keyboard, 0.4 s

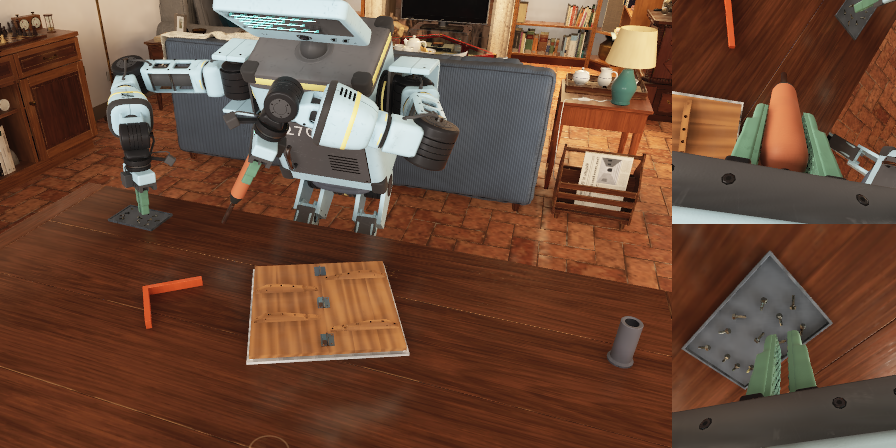R -523 739 1376, -4 100 -4, 62 -1 -79, 9. L -190 521 1142, -43 87 25, -4 -29 96, 32. Base. Camera 784, 0 50 87, 100 -1 0

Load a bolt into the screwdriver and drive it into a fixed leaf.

R> f15 w2 L> x31
